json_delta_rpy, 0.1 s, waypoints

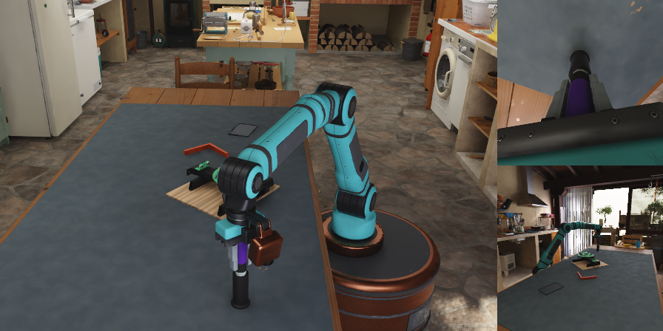R 458 800 126, -1 0 -100, -77 -64 0, 29. Base. Camera 379 1782 846, 6 -90 -43, -100 -7 1

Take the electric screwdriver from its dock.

{"arm": {"position": {"x": 0.2, "y": 0.4, "z": 14.1}, "rotation": {"roll": 0.1, "pitch": -0.6, "yaw": 0.1}, "grip": 0.00}, "base": {"forward": 0.4, "left": -0.8, "turn_left": 0.0}}
